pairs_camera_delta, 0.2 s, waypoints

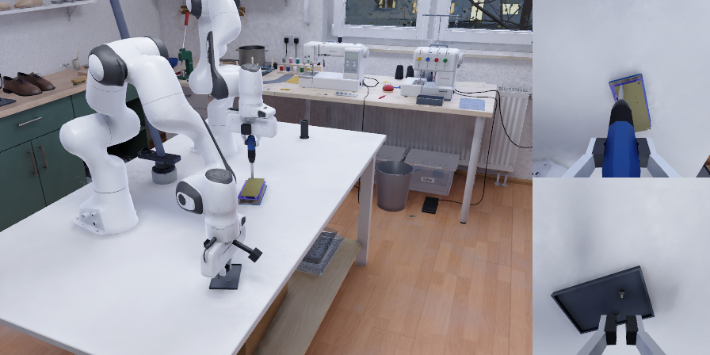R -113 250 1340, 2 91 42, -38 39 -84, 9. L -56 -133 1839, 0 92 40, 91 16 -39, 28. Camera 1587, -2 -91 -42

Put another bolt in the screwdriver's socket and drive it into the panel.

R: position x=+0 y=+1 z=+1 grip=+1 | L: position x=+0 y=+2 z=+1 rotation rx=-0.1 ry=+0.1 rz=-0.1 grip=-28
